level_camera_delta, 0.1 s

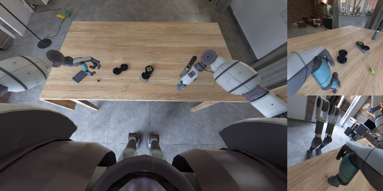R 308 674 337, 0 100 0, -85 0 -52, 42, tips 21 11 153, 24 92 136, 8 54 93. L -369 641 457, 45 86 -25, -44 -3 -90, 14, tips 24 -33 134, 26 -82 135, 9 -55 93. Base. Camera 1502, 0 93 36, 100 0 0

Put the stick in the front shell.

R500500500500500500493t501506491i501496499m500500500 L471535483497507491499t500500500i500500500m500500500
